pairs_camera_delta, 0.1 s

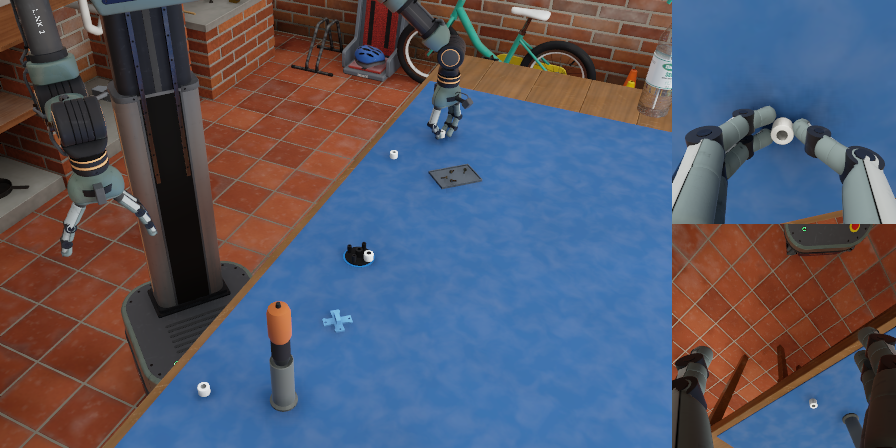R -407 22 1171, -1 79 61, 88 -28 38, 126, tips 0 -75 146, 12 74 147, -12 74 147. L 296 -256 1814, 0 78 63, -78 40 -49, 16, tips 0 16 146, 12 -15 147, -12 -17 147. Base. Camera 924, 1 -79 -61

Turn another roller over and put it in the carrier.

R: position x=+0 y=+0 z=+0 rotation rx=+0.1 ry=+0.0 rz=+0.0 | L: position x=+1 y=-2 z=-2 grip=-16 thumb thumb_x=+0 thumb_y=-11 thumb_z=-5 index index_x=+0 index_y=+9 index_z=-4 middle middle_x=+0 middle_y=+9 middle_z=-4 | base forward=+0 left=+0 turn_left=+0.0
